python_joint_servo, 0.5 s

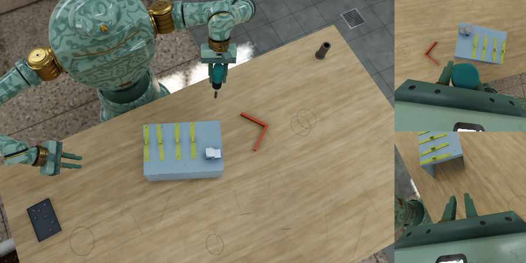R joints 112 77 -79 114 141 -82 173, 504 -267 236, 25 60 -76, 92 -39 0, 20. L joints 127 63 -62 110 152 -131 76, 486 292 384, 43 -19 -88, -42 -91 -1, 34. Torso joints 187. Base. Camera 931 8 1384, -29 13 -95, 43 90 0
right.servo_j([1.947, 1.346, -1.380, 1.985, 2.468, -1.424, 3.018])
right.gripper.move(0.020)
left.servo_j([2.225, 1.100, -1.088, 1.916, 2.653, -2.291, 1.320])
left.gripper.move(0.034)
torso.move(0.187)
base.move(0.000, 0.000, 0.000)

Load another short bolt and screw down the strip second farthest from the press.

right.servo_j([1.947, 1.347, -1.380, 1.986, 2.469, -1.424, 3.018])
left.servo_j([2.228, 1.099, -1.089, 1.914, 2.657, -2.294, 1.322])
left.gripper.move(0.000)
base.move(0.045, 0.000, 0.000)
